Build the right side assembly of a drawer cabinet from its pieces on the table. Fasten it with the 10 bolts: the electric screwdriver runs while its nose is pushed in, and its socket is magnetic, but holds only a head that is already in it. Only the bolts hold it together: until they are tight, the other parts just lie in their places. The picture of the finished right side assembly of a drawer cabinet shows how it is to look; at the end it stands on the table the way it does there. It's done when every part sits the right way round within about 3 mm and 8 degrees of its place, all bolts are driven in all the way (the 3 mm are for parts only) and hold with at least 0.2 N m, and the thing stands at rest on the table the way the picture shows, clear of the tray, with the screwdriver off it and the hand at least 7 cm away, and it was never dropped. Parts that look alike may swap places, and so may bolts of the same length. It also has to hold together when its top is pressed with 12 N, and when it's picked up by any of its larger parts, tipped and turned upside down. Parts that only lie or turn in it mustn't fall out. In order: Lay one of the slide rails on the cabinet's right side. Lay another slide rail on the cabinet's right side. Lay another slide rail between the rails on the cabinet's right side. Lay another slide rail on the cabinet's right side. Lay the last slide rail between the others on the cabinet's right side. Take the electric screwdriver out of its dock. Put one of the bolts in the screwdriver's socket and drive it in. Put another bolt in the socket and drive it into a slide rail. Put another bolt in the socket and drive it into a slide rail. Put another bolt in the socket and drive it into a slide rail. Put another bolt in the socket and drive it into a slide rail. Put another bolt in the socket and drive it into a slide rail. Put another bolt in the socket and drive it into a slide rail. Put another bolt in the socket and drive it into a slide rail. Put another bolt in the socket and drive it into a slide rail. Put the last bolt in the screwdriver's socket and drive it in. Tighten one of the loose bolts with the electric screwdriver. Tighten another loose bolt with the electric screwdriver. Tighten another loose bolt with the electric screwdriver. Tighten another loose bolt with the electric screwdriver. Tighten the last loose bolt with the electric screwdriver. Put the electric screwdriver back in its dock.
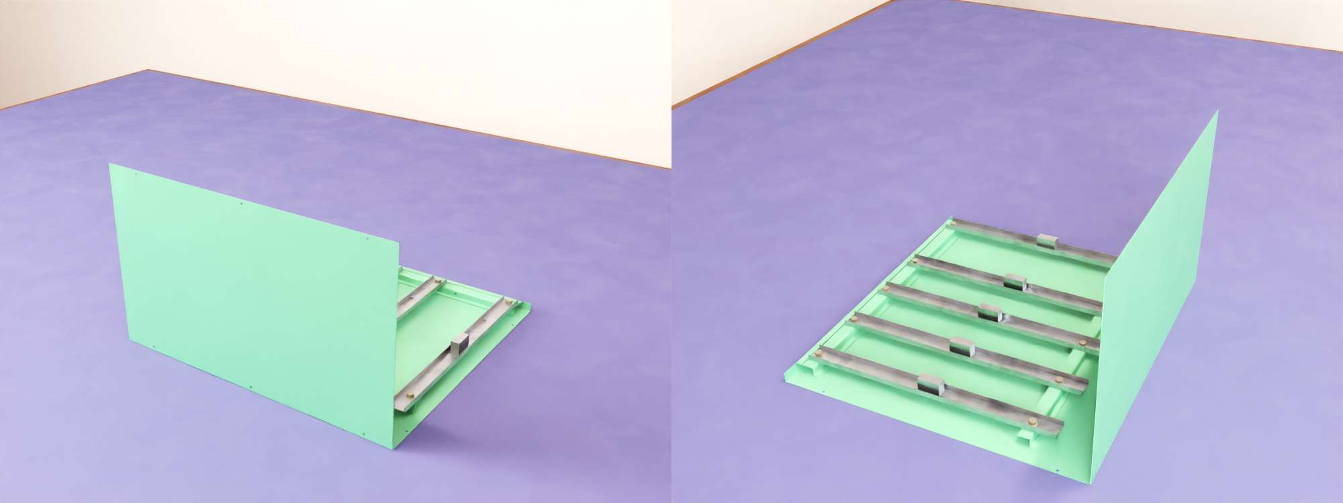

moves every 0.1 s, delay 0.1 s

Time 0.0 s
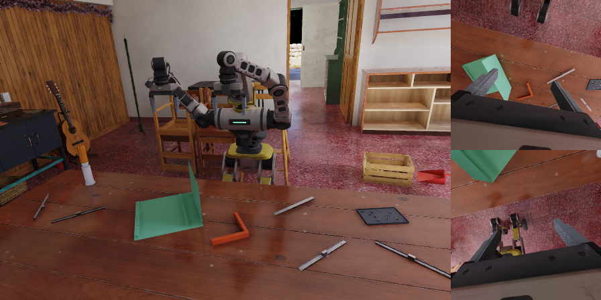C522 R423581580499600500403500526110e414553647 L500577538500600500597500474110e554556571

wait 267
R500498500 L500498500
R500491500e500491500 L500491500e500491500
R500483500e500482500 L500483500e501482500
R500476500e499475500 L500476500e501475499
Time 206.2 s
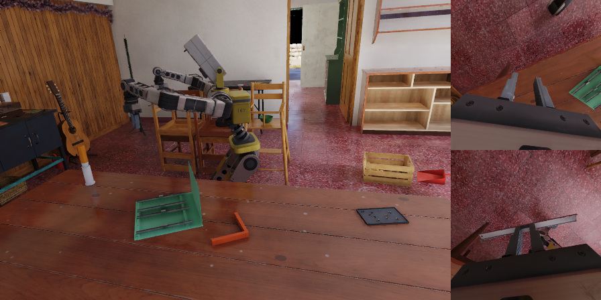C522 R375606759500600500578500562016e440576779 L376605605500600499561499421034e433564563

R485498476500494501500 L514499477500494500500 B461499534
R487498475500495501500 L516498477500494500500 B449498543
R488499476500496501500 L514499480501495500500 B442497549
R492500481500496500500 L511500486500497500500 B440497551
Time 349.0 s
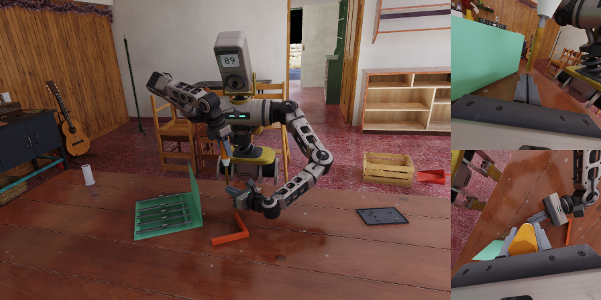C522 R496608501522597513552499415032e430542542 L493644500431502572572500569002e586621503

hold
R500500500
hold
R499500500
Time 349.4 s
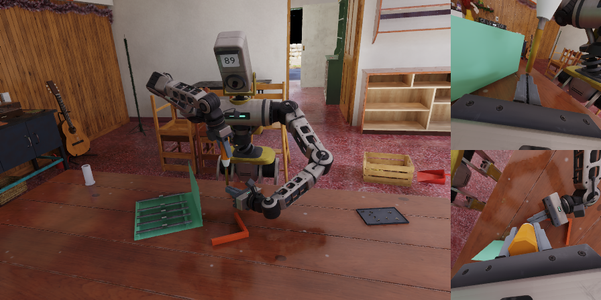C522 R496608501522597513552499415032e430543542 L493644500431502572572500569002e586621503

R500500500
R500501500
hold
hold
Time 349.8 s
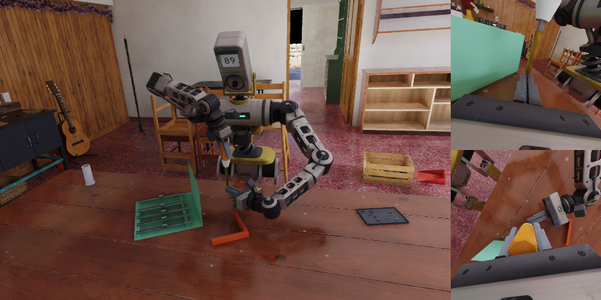C522 R496609501522597513552499415032e430543541 L493644500431502572572500569002e586621503

R500500500
hold
R499500500
R499500500
hold
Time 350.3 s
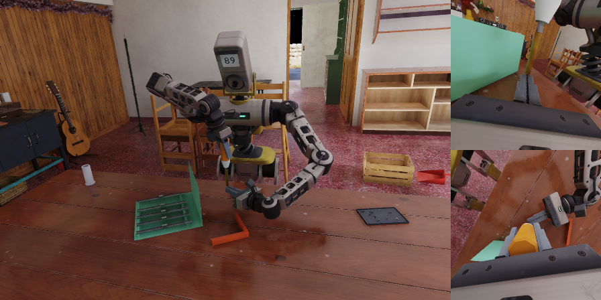C522 R495609501523597513552499415032e429543541 L493644500431502572572500569002e586621503

R500500500
hold
hold
Re488522490
hold
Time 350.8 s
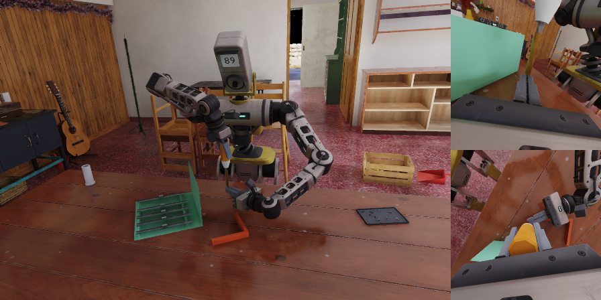C522 R496609501522597513552499415032e429543541 L493644500431502572572500569002e586621503

hold
hold
hold
hold
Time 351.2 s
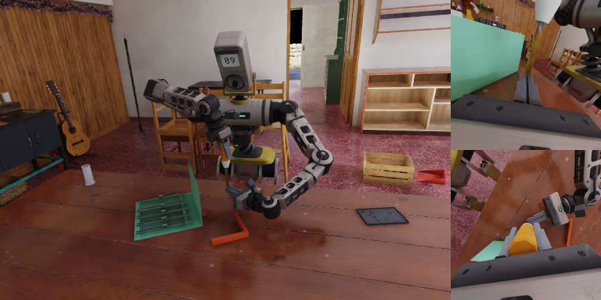C522 R495609501523597513552499415032e426549539 L493644500431502572572500569002e586621503

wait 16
R499500500
R498499500
hold
hold
hold
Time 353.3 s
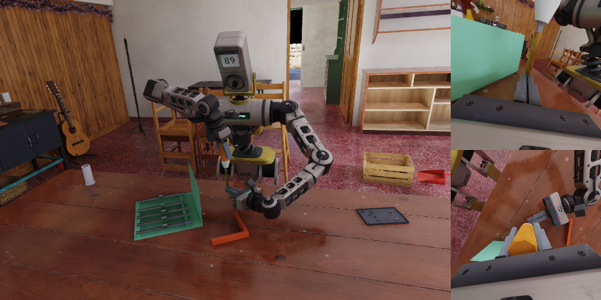C522 R495609501523596513552499414032e426549539 L493644500431502572572500569002e586621503

hold
hold
Re500503498
hold
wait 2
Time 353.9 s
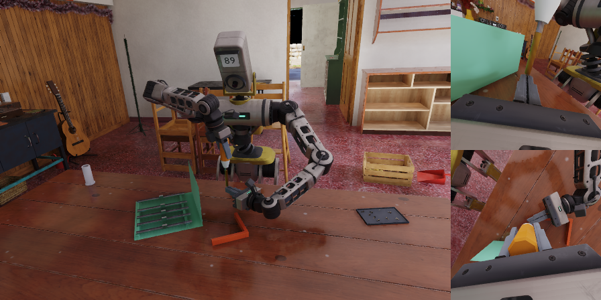C522 R495609501523596513552499415032e425550539 L493644500431502572572500569002e586621503

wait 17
R499500499
hold
hold
hold
